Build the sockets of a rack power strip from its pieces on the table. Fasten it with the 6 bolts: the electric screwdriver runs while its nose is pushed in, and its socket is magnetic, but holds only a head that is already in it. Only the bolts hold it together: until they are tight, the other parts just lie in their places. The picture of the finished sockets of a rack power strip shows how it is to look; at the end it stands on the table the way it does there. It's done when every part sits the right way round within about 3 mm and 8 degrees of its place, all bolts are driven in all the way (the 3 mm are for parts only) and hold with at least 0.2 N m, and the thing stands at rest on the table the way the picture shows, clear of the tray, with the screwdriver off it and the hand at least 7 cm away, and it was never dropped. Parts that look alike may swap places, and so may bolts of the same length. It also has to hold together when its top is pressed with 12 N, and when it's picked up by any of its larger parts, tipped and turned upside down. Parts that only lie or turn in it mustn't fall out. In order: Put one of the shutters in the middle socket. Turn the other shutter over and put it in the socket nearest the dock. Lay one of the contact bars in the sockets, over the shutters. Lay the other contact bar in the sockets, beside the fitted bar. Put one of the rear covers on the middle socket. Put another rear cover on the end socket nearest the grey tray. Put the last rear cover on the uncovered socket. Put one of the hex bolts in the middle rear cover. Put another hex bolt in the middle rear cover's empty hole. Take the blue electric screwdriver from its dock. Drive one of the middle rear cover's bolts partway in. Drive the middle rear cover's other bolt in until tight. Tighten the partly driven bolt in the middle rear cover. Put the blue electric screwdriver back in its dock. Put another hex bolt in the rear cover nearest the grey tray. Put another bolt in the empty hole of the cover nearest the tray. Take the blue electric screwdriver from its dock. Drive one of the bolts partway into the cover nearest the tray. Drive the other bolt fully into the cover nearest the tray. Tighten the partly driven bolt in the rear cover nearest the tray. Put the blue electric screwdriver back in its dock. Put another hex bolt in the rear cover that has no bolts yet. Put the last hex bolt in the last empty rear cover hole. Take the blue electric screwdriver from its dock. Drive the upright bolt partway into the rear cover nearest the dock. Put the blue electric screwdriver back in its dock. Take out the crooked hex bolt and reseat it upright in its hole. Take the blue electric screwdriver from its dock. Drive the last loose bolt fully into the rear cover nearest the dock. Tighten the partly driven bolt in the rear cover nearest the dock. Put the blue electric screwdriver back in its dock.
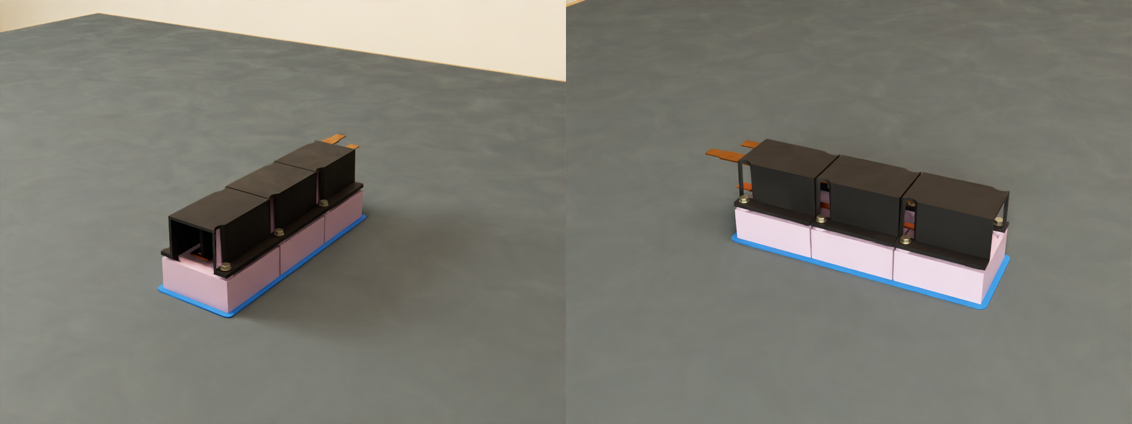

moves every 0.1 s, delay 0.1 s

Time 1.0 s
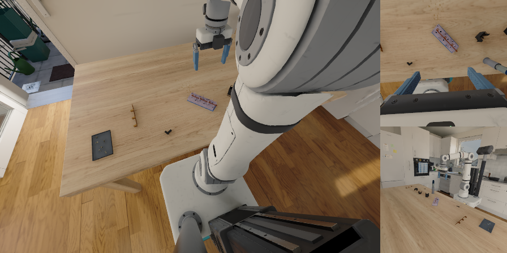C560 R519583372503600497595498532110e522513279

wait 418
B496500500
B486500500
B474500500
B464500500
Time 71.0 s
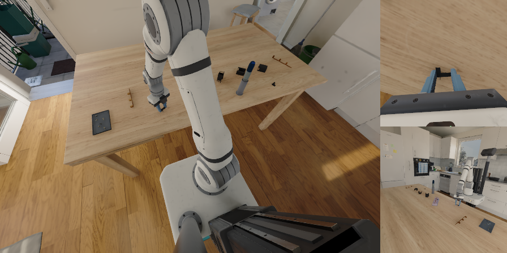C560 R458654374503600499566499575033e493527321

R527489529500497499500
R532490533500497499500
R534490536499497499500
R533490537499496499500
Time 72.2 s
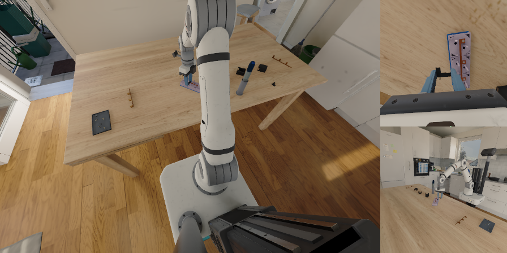C560 R497642416507600496555500584033e511534339

R517500517
R510504509500499499500
R504505504
R501503501
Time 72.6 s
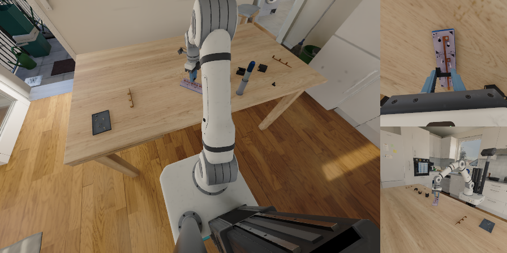C560 R504643423508600496553500585033e514538344

hold
R500500500
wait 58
R501501500
R501503500
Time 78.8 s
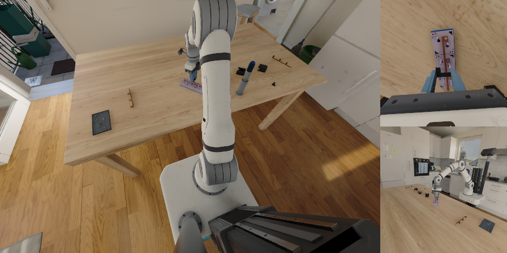C560 R504643423508600496553499585033e514538345

R502506500500499501500
R502508501
R502509501
R502510502501499500500
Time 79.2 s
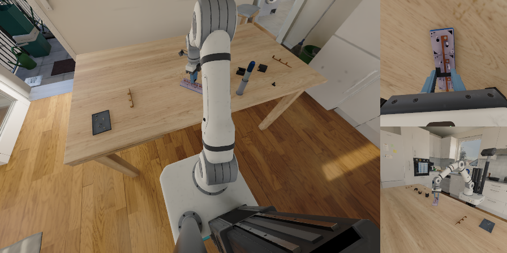C560 R505646423507600496552500585033e514539346

R501509501
R500508501
R500506501
R500504500
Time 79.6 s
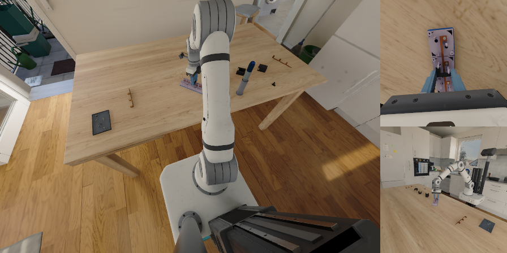C560 R505650424507600497551499586033e514541347

hold
hold
hold
R500500500
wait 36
R500500500
R499501501499500500500
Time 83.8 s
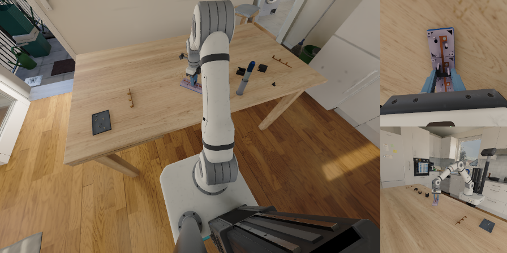C560 R505651424507600497551499586033e514541348

R499502502
R499502501
hold
hold
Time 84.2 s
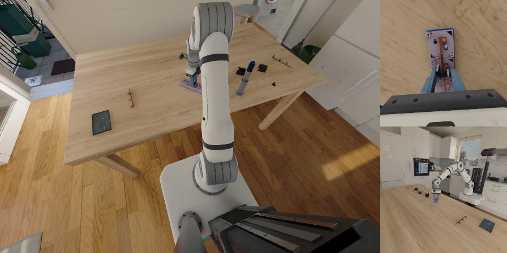C560 R505651424507600496551500586033e514542349

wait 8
R500501500
R500503500
R500504500
R500503500
hold
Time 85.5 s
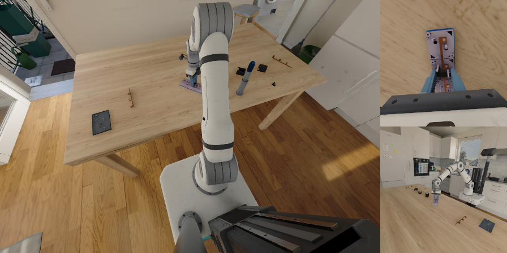C560 R505652424507600496551500586033e514542349

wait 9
R500500500500500500515
R500500500500500500510
hold
hold
hold
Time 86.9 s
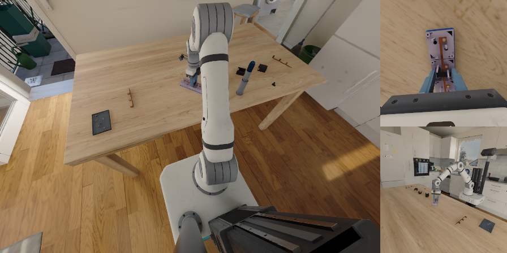C560 R505653424507600496551500586042e514543349

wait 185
R500498500
R500496500
R500490500
R501484500
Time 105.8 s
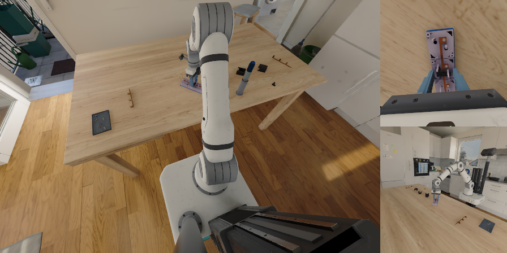C560 R505652424507600496551500586043e514542349

R501478499
R501474497
R501471492
R501470485
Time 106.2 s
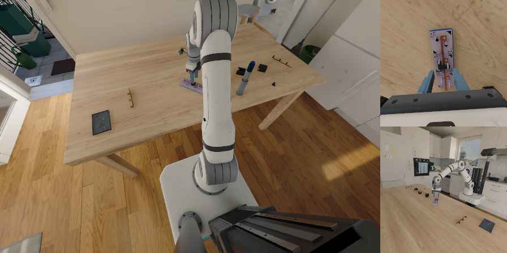C560 R505642423507600496551500586043e514539345

R502472476501500501500
R503475468
R505476462501500501500
R506476461
